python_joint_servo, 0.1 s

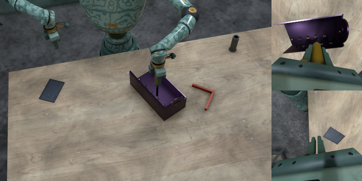R joints 63 72 -66 133 -138 111 -97, 340 -297 211, 0 0 -100, 87 50 0, 7. L joints 81 42 -78 81 114 -110 3, 548 273 199, 0 1 -100, 94 33 0, 30. Torso joints 356. Base. Camera 1641 265 1621, -58 -6 -81, -6 100 -3
right.servo_j([1.107, 1.260, -1.154, 2.328, -2.409, 1.936, -1.692])
right.gripper.move(0.007)
left.servo_j([1.411, 0.725, -1.365, 1.414, 1.985, -1.913, 0.048])
left.gripper.move(0.030)
torso.move(0.356)
base.move(0.000, 0.000, 0.000)

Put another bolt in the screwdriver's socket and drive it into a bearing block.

right.servo_j([1.106, 1.261, -1.154, 2.328, -2.408, 1.935, -1.692])
right.gripper.move(0.009)
left.servo_j([1.398, 0.724, -1.361, 1.412, 1.973, -1.897, 0.037])
left.gripper.move(0.000)
